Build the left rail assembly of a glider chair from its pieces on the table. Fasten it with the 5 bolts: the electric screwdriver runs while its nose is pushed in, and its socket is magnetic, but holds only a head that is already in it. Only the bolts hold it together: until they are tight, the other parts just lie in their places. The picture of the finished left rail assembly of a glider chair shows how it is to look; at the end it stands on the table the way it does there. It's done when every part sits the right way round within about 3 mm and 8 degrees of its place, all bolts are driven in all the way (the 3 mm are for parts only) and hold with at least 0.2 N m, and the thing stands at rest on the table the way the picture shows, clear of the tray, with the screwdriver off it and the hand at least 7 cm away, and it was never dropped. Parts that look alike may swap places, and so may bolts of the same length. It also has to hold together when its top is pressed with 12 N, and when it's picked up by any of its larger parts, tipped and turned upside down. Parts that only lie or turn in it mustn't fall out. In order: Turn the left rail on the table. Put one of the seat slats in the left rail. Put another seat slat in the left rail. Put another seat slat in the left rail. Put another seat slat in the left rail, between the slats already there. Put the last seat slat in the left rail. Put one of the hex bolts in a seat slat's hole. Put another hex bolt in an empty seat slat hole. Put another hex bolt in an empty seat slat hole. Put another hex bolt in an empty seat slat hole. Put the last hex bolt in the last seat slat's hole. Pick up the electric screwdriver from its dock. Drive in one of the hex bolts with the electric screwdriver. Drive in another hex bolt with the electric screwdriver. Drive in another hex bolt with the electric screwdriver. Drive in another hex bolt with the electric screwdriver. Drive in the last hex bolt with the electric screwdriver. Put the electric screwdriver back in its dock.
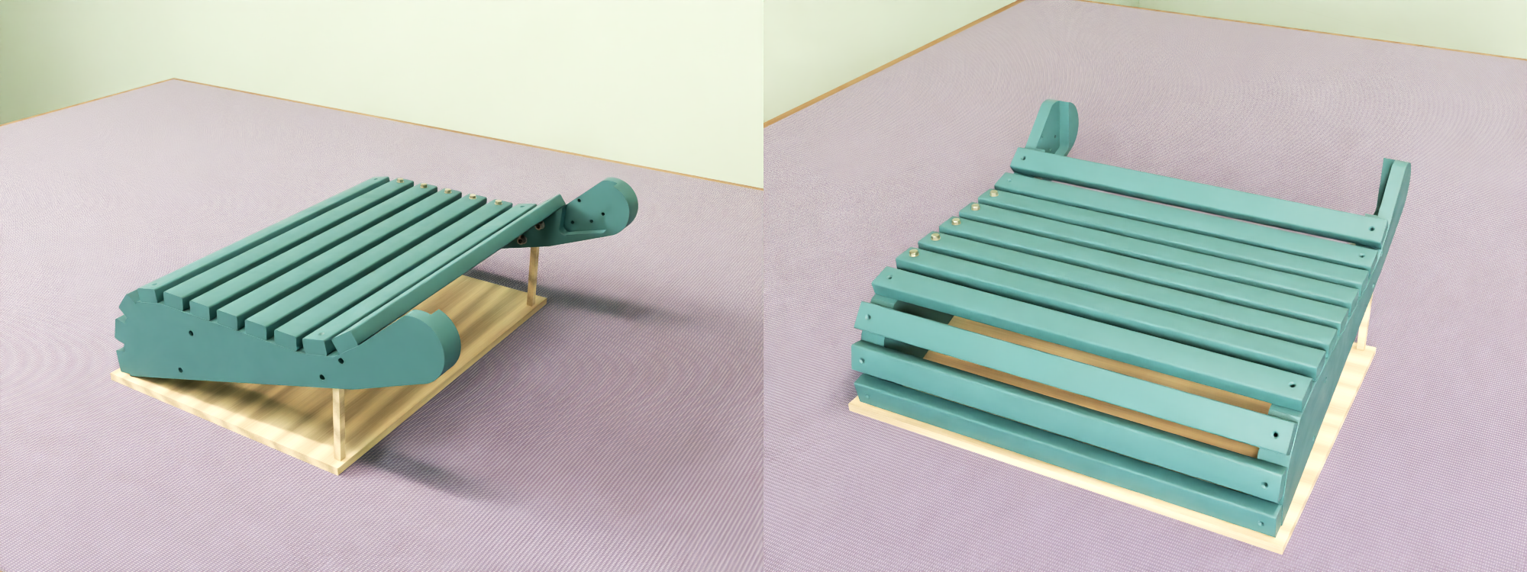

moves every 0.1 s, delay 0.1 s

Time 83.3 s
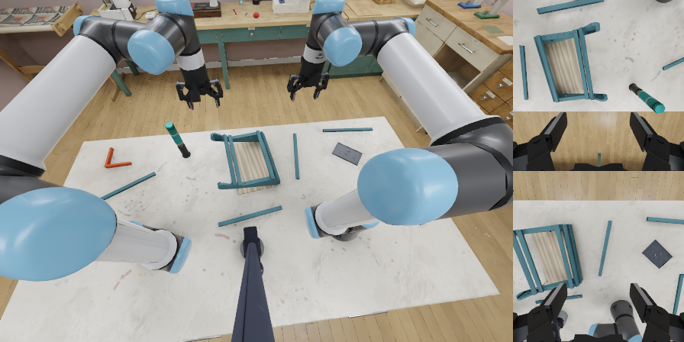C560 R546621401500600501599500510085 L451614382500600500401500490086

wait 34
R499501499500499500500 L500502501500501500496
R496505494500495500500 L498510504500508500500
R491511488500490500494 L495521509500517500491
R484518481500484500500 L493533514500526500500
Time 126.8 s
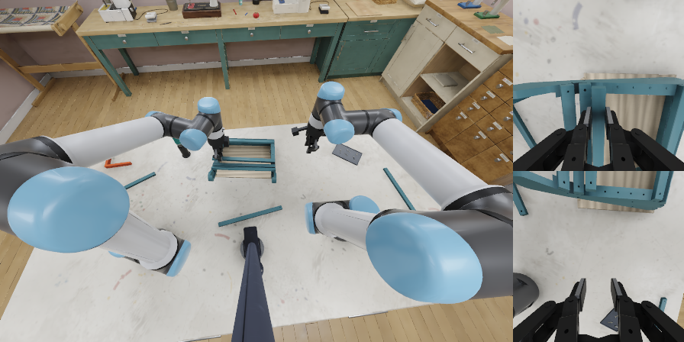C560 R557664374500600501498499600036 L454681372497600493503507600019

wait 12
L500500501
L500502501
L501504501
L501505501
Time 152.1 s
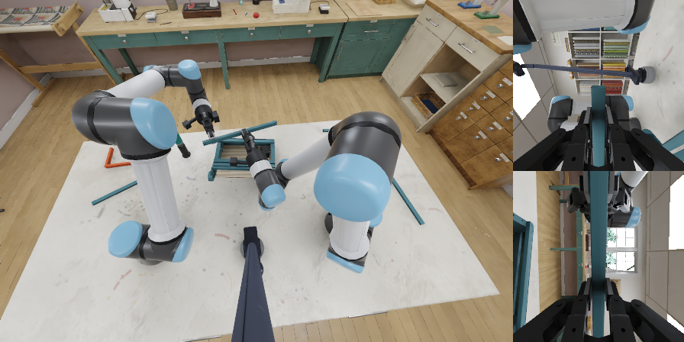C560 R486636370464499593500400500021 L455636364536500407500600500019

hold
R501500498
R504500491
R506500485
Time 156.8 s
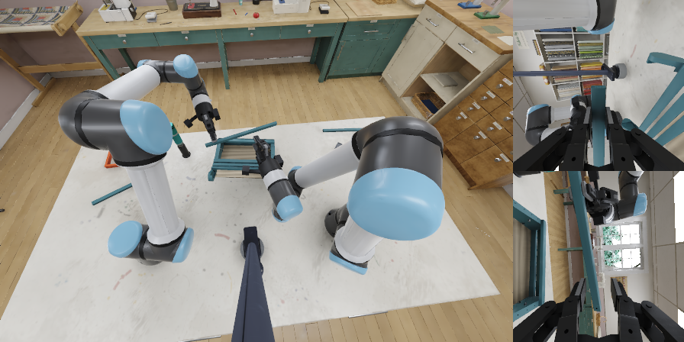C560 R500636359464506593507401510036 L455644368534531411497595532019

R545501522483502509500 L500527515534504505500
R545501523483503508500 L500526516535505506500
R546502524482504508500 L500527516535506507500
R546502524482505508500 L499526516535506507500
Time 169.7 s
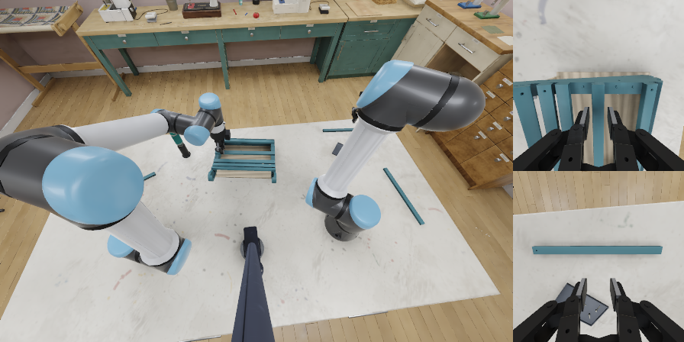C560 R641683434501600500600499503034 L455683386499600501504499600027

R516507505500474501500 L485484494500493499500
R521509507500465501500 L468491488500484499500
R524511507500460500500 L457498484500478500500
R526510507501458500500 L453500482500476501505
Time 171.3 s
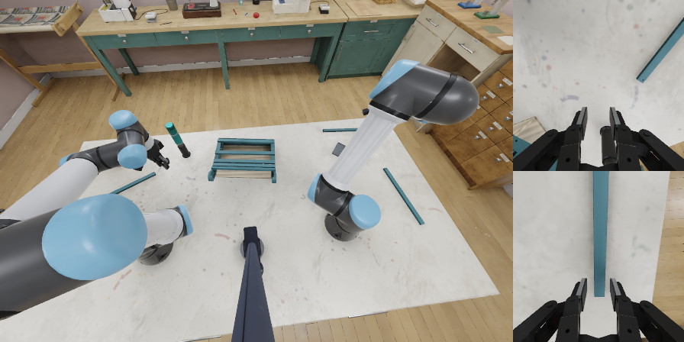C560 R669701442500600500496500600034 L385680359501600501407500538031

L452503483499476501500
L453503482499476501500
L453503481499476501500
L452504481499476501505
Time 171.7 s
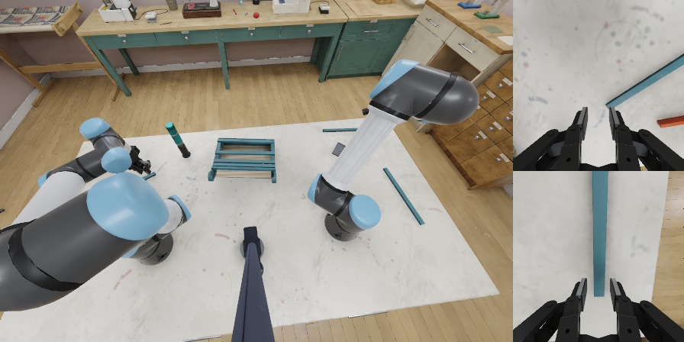C560 R669701442500600500497500600034 L365682352501600501400501502032

L454503482499477501500
L457502484499478501500
L462501486500480501500
L468501488500483501500
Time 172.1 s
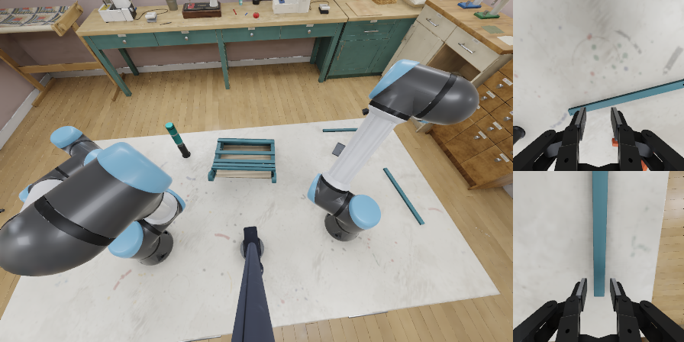C560 R669701442500600500497500600034 L345683344501600501406501467037

L475501491499487501500
L482501494499492501500
L489500497500495501503
hold
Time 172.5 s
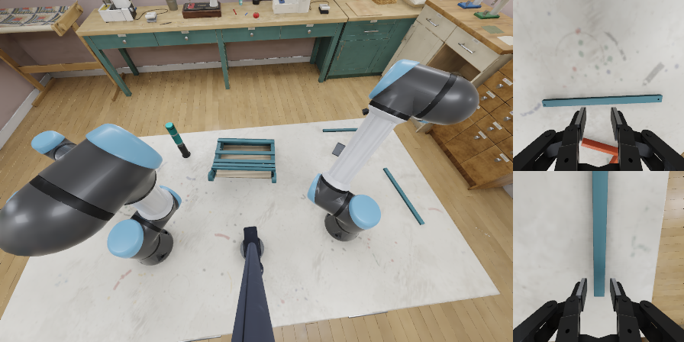C560 R669701442500600500497500600034 L334683340500600501414501449037

L500500500499500501494
L500500500
L500500500500500500500
hold
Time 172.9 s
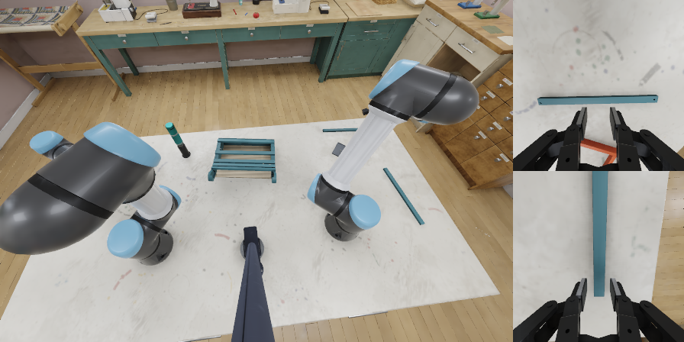C560 R669701442500600500497500600034 L333683340499600500415500447035

L500500500
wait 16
R500503500
R500507501
R500510501500501500500
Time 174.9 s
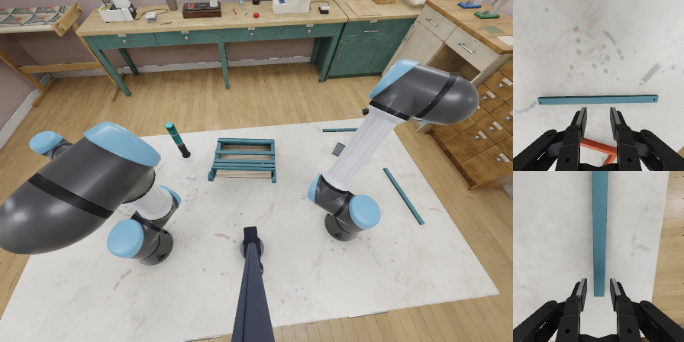C560 R669702442500600500497500600034 L333683340500600500415500447035

R500510501
R500508500
R500505500
R500504500
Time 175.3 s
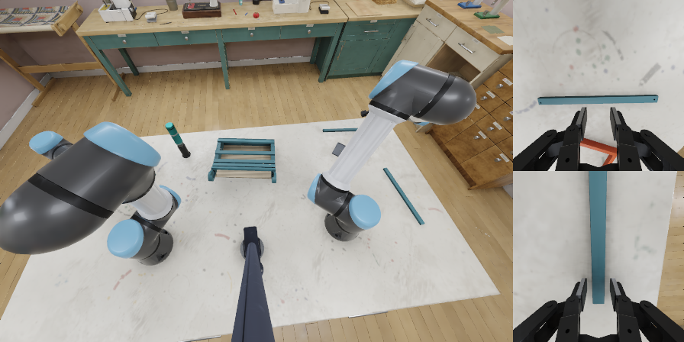C560 R669706443500600500497500600034 L333683340500600500415500447035

R500503500
hold
R500500500500500500466
hold
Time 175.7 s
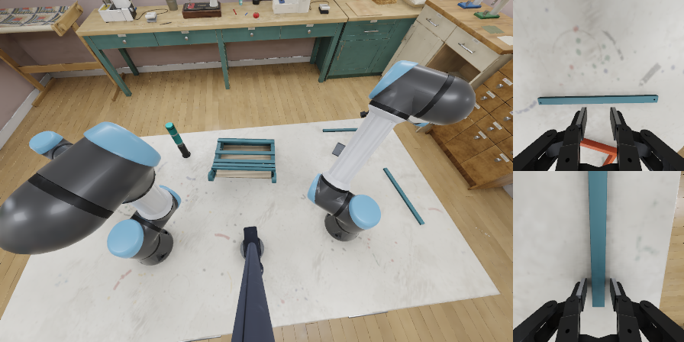C560 R669707443500600500497500600034 L333683340500600500415500447035

hold
hold
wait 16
R500499500
R500490500
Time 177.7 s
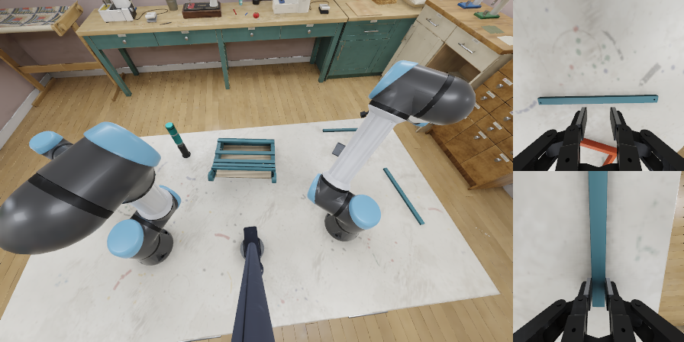C560 R669707443501600500497500600018 L333683340500600500415500447035

R498479500
R493468499500501501500
R485463497500504501500
R470471494500512500500
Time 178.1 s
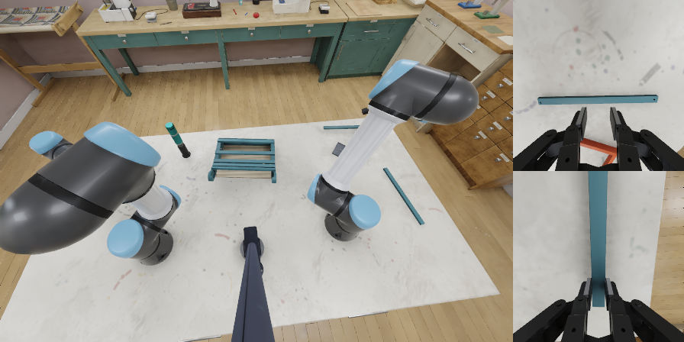C560 R668699442500600500498500600018 L333683340500600500415500447035

R457483491500519500500
R453491488499521501500
R452492488499522501500
R452494489500522501500
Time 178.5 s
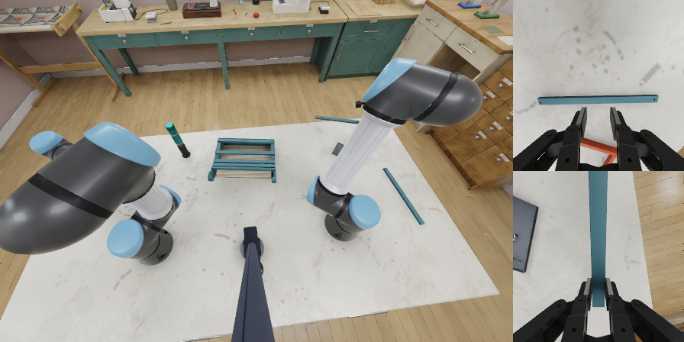C560 R652689439501600501523499597018 L333683340500600500415500447035

R452495490500521501500
R451496490500520501500
R451496490500521501500
R450496490500521501500
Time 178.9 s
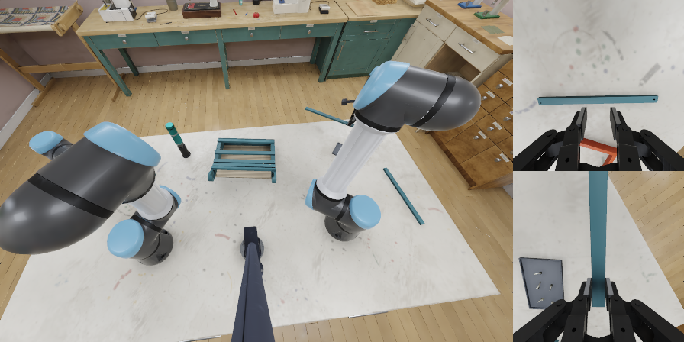C560 R630687434501600501553499585018 L333683340500600500415500447035

R451496490499521501500
R450496490499521501500
R451496490500521501500
R450495490500521501500
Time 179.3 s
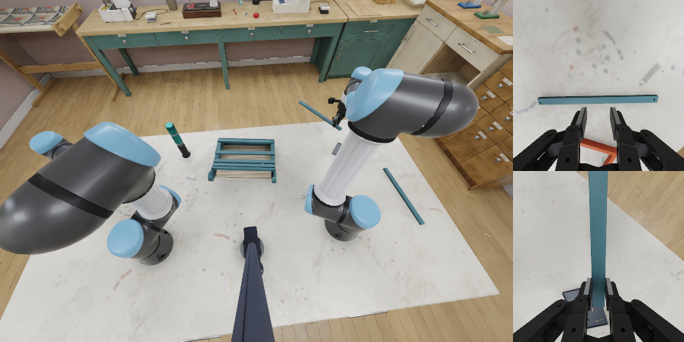C560 R608686430501600501578499563018 L333683340500600500415500447035

R451494491500521501500
R451495490500521501500
R451495489500520501500
R451496490500520501500
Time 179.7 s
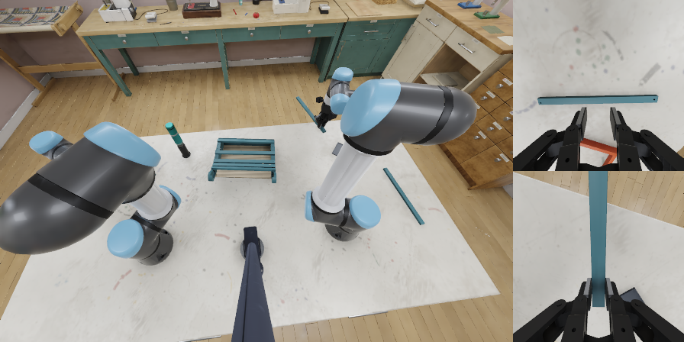C560 R586684426501600501594499533018 L333683340500600500415500447035

R451496491500521501500
R451496491500521502500
R451495490501521502500
R451496490501521501500
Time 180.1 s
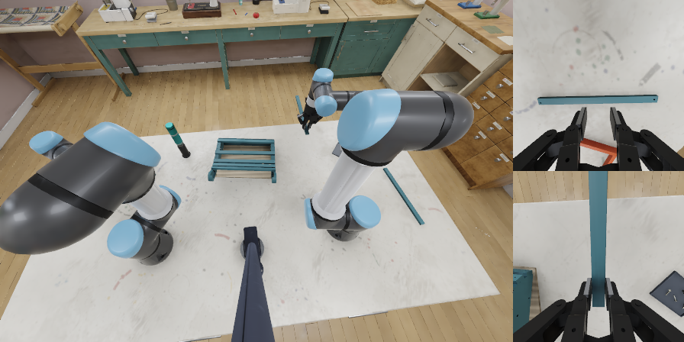C560 R564682421500600500600500502018 L333683340500600500415500447035

R450496489500521501500
R450496489500521501500
R450494490500521501500
R451495490500521501500
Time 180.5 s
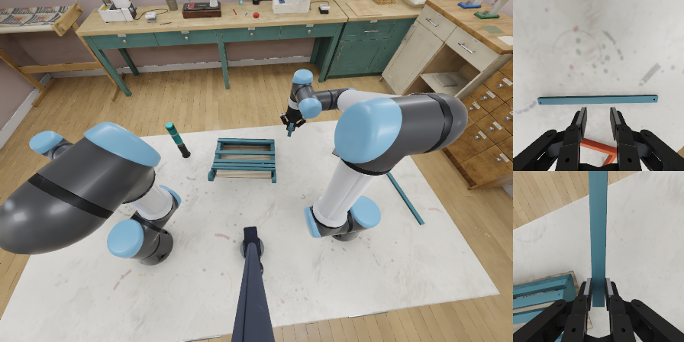C560 R542680417500600501595500469018 L333683340500600500415500447035

R452496491500521501500
R451496491500521501500
R452497491500521501500
R451497489500521501500
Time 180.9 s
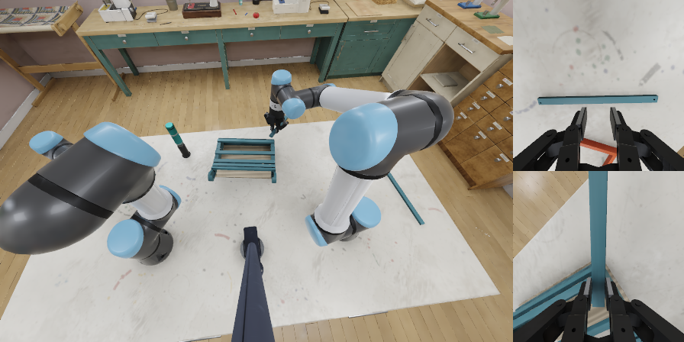C560 R520678413500600501580501440018 L333683340499600500415500447035

R450497488500521501500
R450496488500521501500
R450496488500521500500
R450495489500520500500
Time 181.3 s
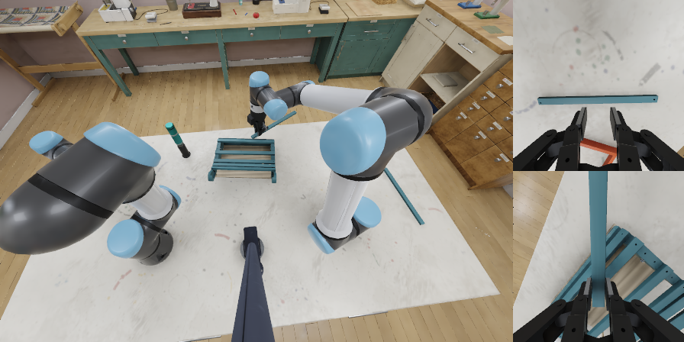C560 R498677407499600500556501417018 L333683340499600500415500447035

R450496489500521501500
R451496490500521501500
R451496489500521501500
R454496490500520501500
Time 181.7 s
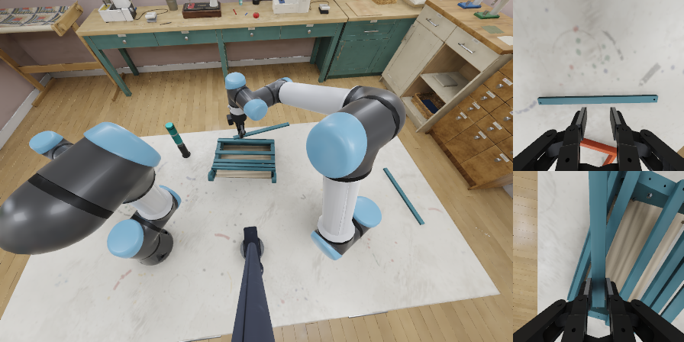C560 R475675403499600500527500404018 L333683340499600500415500447035

R457498492500519501500
R468507495500514501500
R480517497500508500500
R491519499500504500500
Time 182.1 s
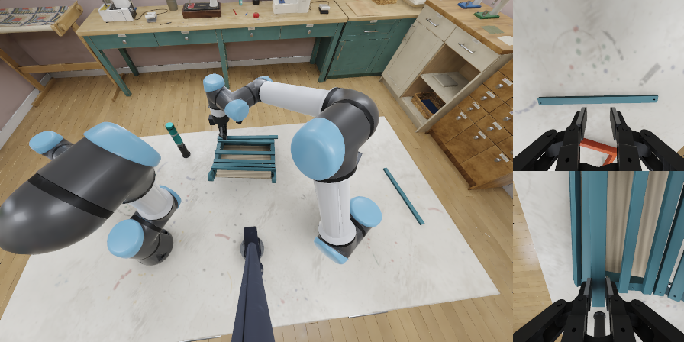C560 R457675399499600500500500400018 L333683340499600500415500447035

R498514500 L500500500
R500507500
hold
hold
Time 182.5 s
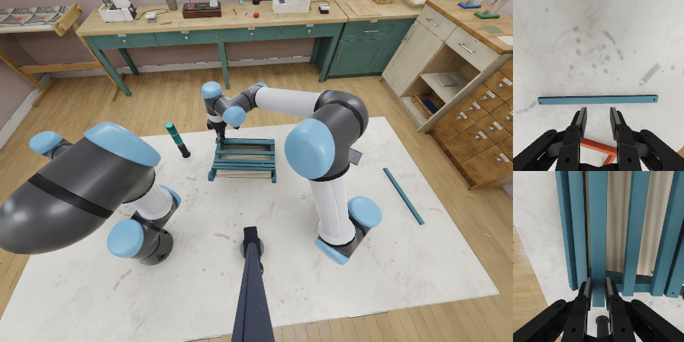C560 R455681399499600500496500400018 L333683340500600500415500447035

hold
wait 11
R501502500
R502504500499500500500
R502505500
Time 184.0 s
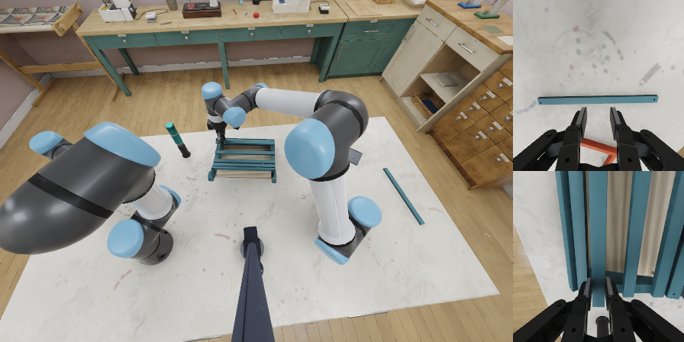C560 R455682399498600500496500400018 L333683340500600500415500447035

R502506500
R501506500
R500505500
R500503500
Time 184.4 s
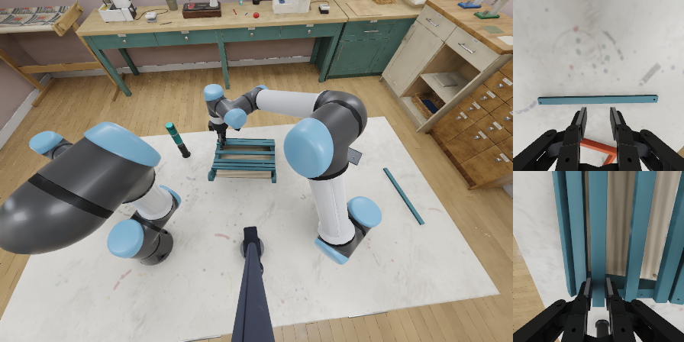C560 R456684399498600499496499400018 L333683340500600500415500447035

R500502500
R500501500500500501500
R500501500500500501515
R500500500500500500508
